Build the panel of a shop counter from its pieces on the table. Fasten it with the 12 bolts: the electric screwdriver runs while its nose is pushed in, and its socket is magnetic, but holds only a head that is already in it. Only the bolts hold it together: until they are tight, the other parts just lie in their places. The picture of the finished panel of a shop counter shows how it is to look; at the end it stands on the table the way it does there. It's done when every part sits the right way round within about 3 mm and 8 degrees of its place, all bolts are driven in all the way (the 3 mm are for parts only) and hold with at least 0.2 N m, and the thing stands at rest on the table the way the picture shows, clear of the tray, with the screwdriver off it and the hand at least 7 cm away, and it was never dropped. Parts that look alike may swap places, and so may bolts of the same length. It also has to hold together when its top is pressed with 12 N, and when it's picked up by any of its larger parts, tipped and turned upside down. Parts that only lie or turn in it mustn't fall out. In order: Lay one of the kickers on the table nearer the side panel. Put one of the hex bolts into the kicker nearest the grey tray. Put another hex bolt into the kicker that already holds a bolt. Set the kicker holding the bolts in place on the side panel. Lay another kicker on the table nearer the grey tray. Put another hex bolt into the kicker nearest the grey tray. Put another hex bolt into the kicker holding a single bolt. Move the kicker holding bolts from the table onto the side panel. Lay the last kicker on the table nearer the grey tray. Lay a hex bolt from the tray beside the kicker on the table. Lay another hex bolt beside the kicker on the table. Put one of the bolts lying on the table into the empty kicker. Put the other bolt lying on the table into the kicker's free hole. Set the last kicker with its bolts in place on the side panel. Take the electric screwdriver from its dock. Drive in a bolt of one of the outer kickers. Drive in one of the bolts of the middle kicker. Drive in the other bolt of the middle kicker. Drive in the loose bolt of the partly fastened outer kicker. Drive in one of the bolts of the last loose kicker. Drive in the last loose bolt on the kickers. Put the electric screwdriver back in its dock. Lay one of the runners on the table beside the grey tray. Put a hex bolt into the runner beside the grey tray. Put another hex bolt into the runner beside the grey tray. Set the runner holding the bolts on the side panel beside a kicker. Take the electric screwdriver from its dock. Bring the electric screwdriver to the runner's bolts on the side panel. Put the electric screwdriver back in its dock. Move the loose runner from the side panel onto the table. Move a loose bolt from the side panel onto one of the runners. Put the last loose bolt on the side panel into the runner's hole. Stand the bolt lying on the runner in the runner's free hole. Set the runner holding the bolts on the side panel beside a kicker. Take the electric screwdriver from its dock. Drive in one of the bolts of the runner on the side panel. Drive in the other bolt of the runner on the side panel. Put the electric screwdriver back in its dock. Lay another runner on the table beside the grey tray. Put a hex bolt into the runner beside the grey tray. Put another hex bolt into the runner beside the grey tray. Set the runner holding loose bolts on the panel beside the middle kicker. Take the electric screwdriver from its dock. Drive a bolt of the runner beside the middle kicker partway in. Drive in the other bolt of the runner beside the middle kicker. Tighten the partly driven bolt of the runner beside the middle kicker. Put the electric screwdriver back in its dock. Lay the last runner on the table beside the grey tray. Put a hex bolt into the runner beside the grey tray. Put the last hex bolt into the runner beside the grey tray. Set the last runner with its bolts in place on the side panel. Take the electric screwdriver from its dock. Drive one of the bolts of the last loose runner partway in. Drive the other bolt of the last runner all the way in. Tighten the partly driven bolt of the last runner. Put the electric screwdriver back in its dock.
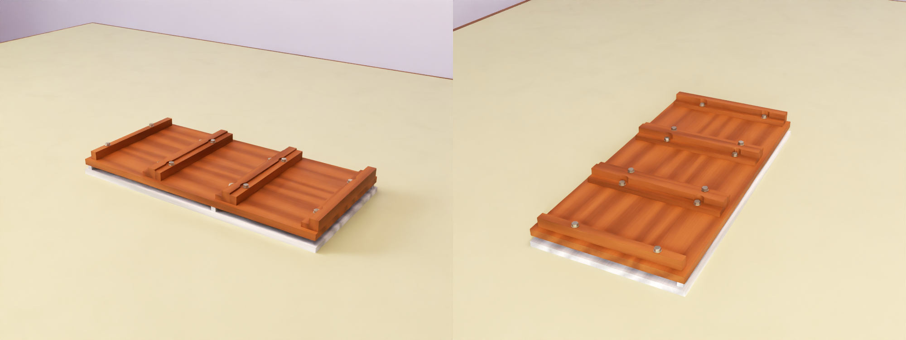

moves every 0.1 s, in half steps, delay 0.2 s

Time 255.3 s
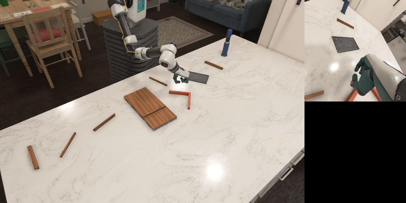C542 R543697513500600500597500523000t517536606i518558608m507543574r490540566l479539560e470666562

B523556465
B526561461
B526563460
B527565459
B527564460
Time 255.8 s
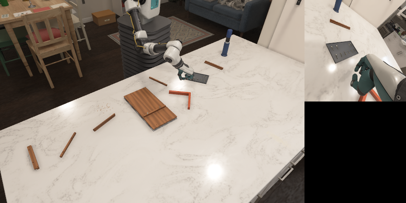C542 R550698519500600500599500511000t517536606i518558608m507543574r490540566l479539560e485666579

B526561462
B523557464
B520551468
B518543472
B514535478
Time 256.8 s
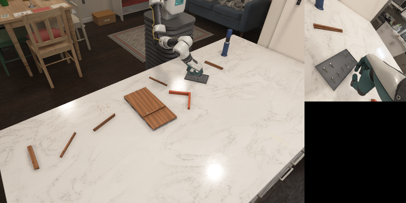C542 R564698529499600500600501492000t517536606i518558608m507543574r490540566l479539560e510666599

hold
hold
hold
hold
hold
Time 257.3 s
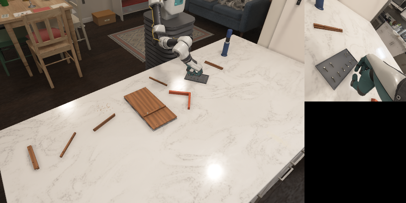C542 R563698528500600500600500492000t517536606i518558608m507543574r490540566l479539560e510666599

hold
hold
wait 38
R503500505
R505504511499500498500
R507514519
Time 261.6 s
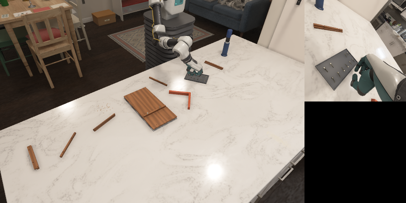C542 R563698528500600500600500492000t517536606i518558608m507543574r490540566l479539560e510666599

R508522523500502496500
R511528528500502496500
R511528528499502494500
R510526526
R507524519498502496500
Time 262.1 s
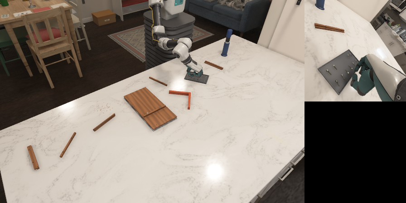C542 R565703533502600500600498491000t517536606i518558608m507543574r490540566l479539560e508671604

R504518514499502498500
R502514508
R500508504
R499504503
R499500503
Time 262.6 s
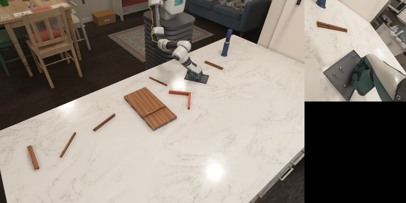C542 R567709536505600499599495490000t517536606i518558608m507543574r490540566l479539560e508674607

Rt500503500i500496500
Rt500505500i500495500
hold
Ri500495500
Rt500502500
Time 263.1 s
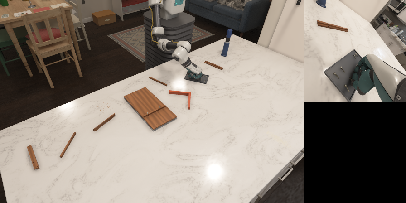C542 R567709536505600499599495490000t517539606i519555608m507543574r490540566l479539560e508674607

Rt500499499i500499499
Rt501502498i501498498m500500498r500500498l500500498
Rm500500497r500500497
Rm500500497l501500497
Rm500500497r500500497
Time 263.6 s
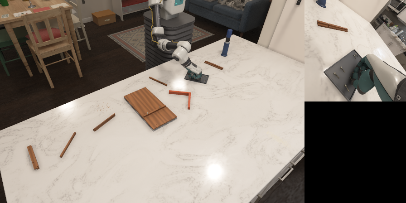C542 R567709536505600499599495490000t518540605i519553607m507543573r490540565l479539559e507674607

Rm500500497r500500497l501501497
Rm500500497
Rr500501498
Rm500501498l500501499
Rt500502500r499501499
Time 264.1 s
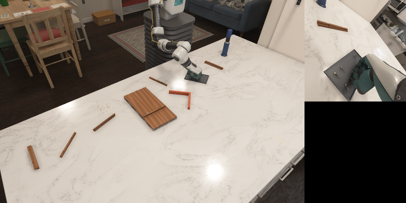C542 R566709536505600499599495490000t518540605i520553607m507543568r491540560l479540555e507674607

Rr499501499
Rl500500499
hold
R502496504t500501500i500499500m500500501l500499500
R502492504m500500502r500500501l500499501
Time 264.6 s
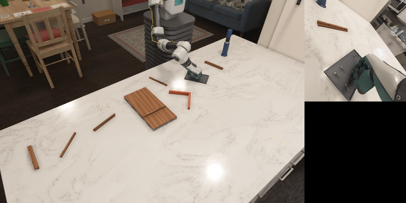C542 R566709536505600499599495490000t518540605i520553607m507544566r490542559l479541553e507674607

R499484503t500500501r500500502l500499502
R492476502498502501500m500499502r500499502
R475470498493508503500m500499502r500499502l501500502
R456470496490514507500m500500502
R433474489485520511500t500501499r500500502
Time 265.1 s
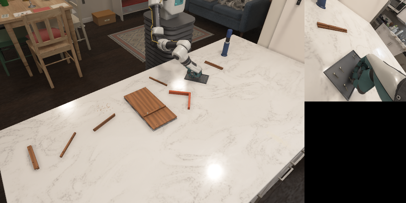C542 R565706536504600497599496488000t518540607i520553608m507543569r490541561l478540556e505674607

R415480484483524515500m500500502l500500501
R403484481481526516500
R399482478478528515500
R397484477476530515500
R397486477476530515500r500500501
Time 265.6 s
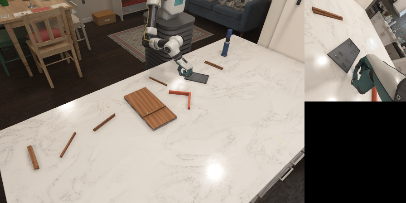C542 R543701531491598483595503469000t518540606i520553608m507543571r490541563l479540557e488675610

R395488478477530517500
R400490480479528516500l500500501
R412490481481526516500
R427490485482522513500
R449490491486516509500
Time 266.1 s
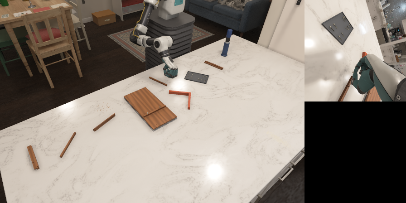C542 R518699524473591470584507445000t518540606i520553608m507543572r490541564l478540558e467669615

R467492495492510506500
R484494499
R494496501499502503500
hold
hold
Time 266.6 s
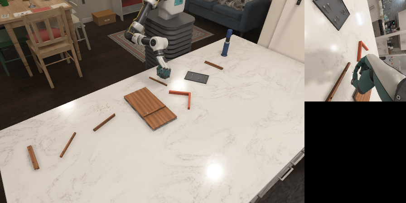C542 R510697522466588467578507438000t518540606i520553608m507543572r490541564l478540558e461667616

hold
hold
hold
hold
hold
hold
hold
hold
hold
hold
R501496502
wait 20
R502498504496500502500
R504500503492500506500
R504504505485500511500
R506508504479500516500
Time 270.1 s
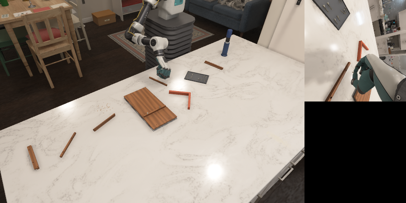C542 R510698522464587465578507438000t518540606i520553608m507543572r490541564l478540558e462668617

R506512504474498521500
R506514504469498523500
R504514505467498524500
R504514505468498526500
R504512505472498524500
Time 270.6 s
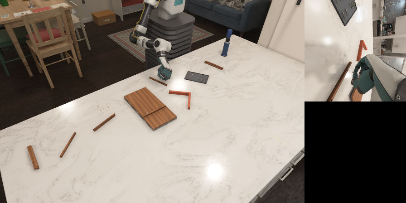C542 R511700522453572449578506437000t518540606i520553608m507543572r490541564l478540558e472678626

R504510505474498521500
R504508505481498516500
R504506503487498510500
hold
R499498503496500502500
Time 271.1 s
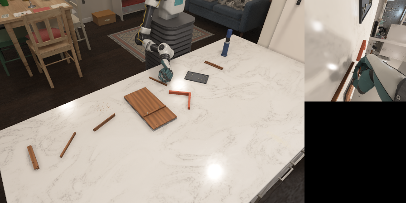C542 R511703522444551435578506437000t518540606i520553608m507543572r490541564l478540558e479684634

hold
hold
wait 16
R501500502
R499502503
R502502504
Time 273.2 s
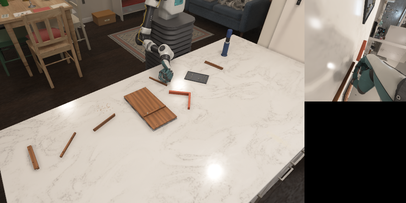C542 R511703522443549434578506438000t518540606i520553608m507543572r490541564l478540558e479684635

R502500504
hold
R500498500
R498498496
R498498496
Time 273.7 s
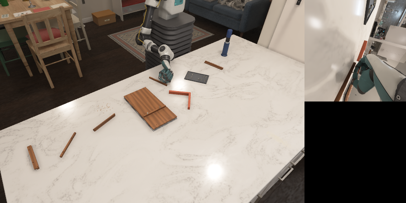C542 R511704522443549434578506438000t518540606i520553608m507543572r490541564l478540558e479684635

R499498498
hold
R502498504
R503498505
R502500504
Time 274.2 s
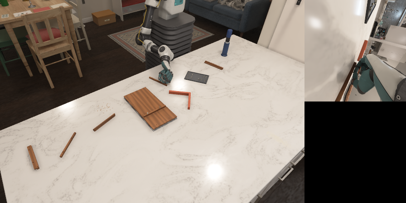C542 R511704521443549434578506437000t518540606i520553608m507543572r490541564l478540558e479684635

hold
R499498503
hold
hold
R501498502
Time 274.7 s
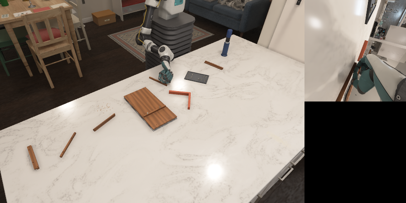C542 R511705522443549434578506438000t518540606i519553608m507543572r490541564l478540558e479684635

hold
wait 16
Ri500499500
Rt500498500i500502500
Rt500496500i500504500
Rt500495500i500505500
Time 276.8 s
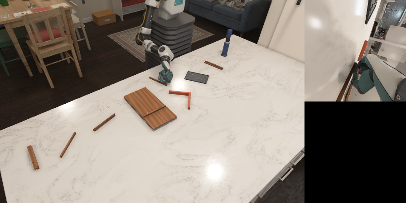C542 R511705522443549434578506437000t518540606i519553608m507543572r490541564l478540558e479684635

Rt500498500
Rt500499500i499503501
Ri499503501
R503496501500500500500
R504494503i500502501
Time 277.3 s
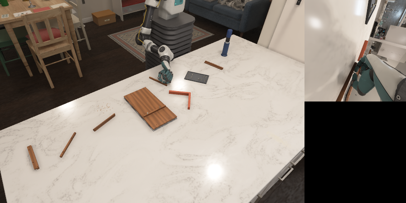C542 R511705522443549434578506438000t518536606i519557607m507543572r490541564l478540558e479684635

R505490506
R506482508
R509476509502500499500i500501500m500500501
R515470508504500498500m500500502r500500501l500500501
R526468508508498494500i500500499
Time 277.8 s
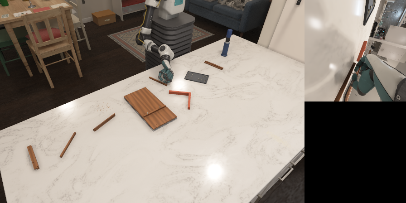C542 R512703523443550434578506438001t518535606i519559608m507543572r490541564l478540558e479684636

R536474507515498489500r500500501
R547482507521496484500
R558490506526494481500m499500501r500500501
R566492505530494479500
R568494504532494479500
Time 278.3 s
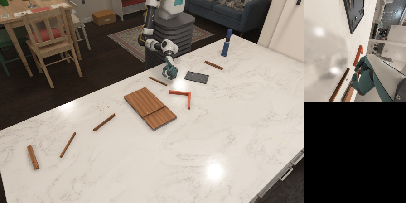C542 R521699525451564441580507441001t518535606i519559607m507543574r490541565l478540559e486685631

R570496503531494477500
R568498504531494477500
R568498504531494477500
R569498506531494477500
R568496504531494477500
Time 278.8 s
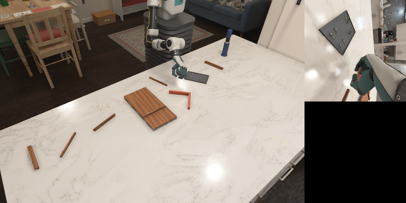C542 R539700526467585459584507446001t518535606i519559607m506543574r490541566l478540559e498683622

R567496502531494477500
R564498499531494477500
R564500499531494477500
R563500502531494477500
R560498505528494480500
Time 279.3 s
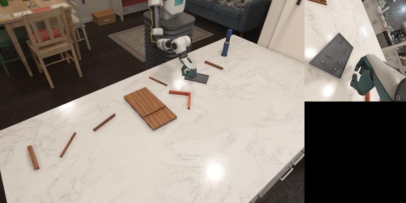C542 R556701527486597482588504452001t518535606i519559607m506543574r490541566l478540559e508677612

R549498506521496484500
R535498504515496489500
R517498503509498491500
R506498504
hold
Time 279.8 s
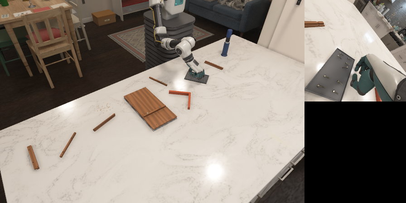C542 R567702528499600500590501456001t518535606i519559607m506543574r490541566l478540559e513673607

hold
hold
R501496502
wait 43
R502496504500498500500
R503496505500494500500
R506496508500488500500
R510498511500480500500
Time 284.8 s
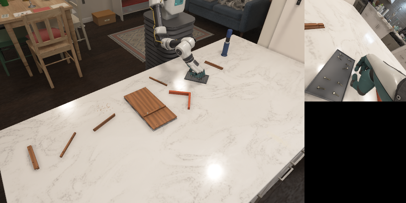C542 R567702528500600500590500457001t518535606i519559607m506543574r490541566l478540559e513673606

R516498515500470500500
R520498519500464500500
R523498520500460500500
R523498520500458500500
R521496521500458500500
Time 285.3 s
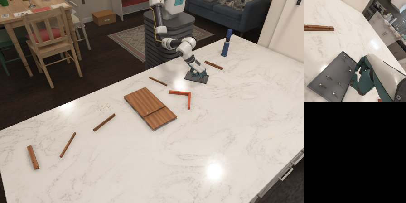C542 R571702531500600500597500478001t518535606i519559607m506543574r490541566l478540559e516670604

R524494522500460500500
R524494522500458500500
R524494522500458500500
R521492521500458500500
R521494521500460500500
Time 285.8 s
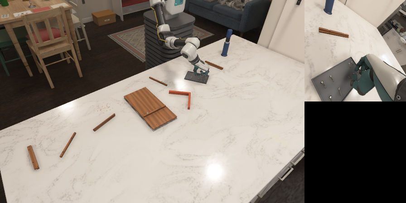C542 R576702536500600500599501513001t518535606i519559607m506543574r490541566l478540559e523665600

R520494519500460500500
R517496517500464500500
R515496513500470500500
R511496510500480500500
R506496508500490500500
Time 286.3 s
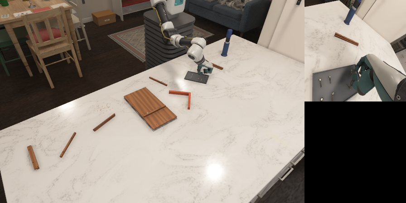C542 R581702540500600500588500547001t518535606i519559607m506543574r490541566l478540559e530659597

R503496505
hold
hold
hold
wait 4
B502496500
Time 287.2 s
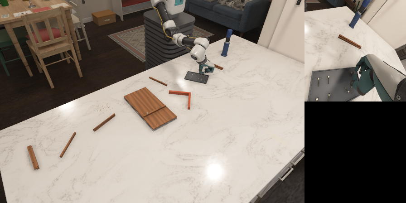C542 R582702541500600500586500551001t518535606i519559607m506543574r490541566l478540559e532658597

B507485501
B513472502
R495500494500498500500 B517466502
B516468502
R500498500500500500500 B510480501
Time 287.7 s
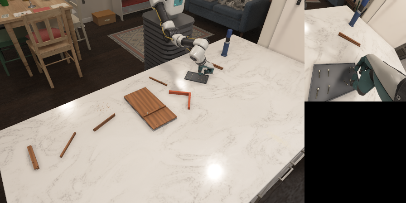C542 R578702532500600499586501552001t518535606i519559607m506543574r490541566l478540559e527657587

R505492511
hold
hold
hold
hold
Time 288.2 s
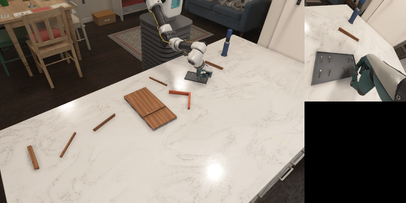C542 R577701528500600499586501552001t518535606i519559607m506543574r490541566l478540559e525658583

hold
hold
hold
hold
hold
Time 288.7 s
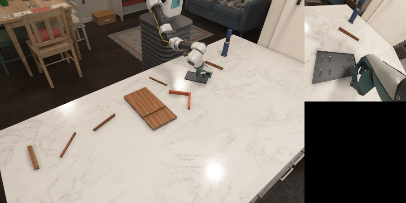C542 R576702527500600500586500552001t518535606i519559607m506543574r490541566l478540559e525657583

hold
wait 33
R500496504
R498498510
R495504518501500497500
R493512528502500495500
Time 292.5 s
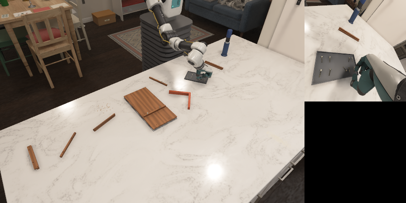C542 R576702527500600500586501552001t518535606i519559607m506543574r490541566l478540559e525658583

R491518533504502494500
R490522531504502494500
R491522524
R495518513
R498514505
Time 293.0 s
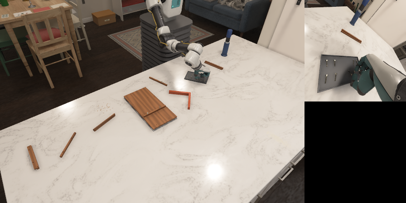C542 R574706533504600502586496551001t518535606i519559607m506543574r490541566l478540559e519665588

R501506502
R499502503
Rt500500501
hold
Rt500504501i500496501
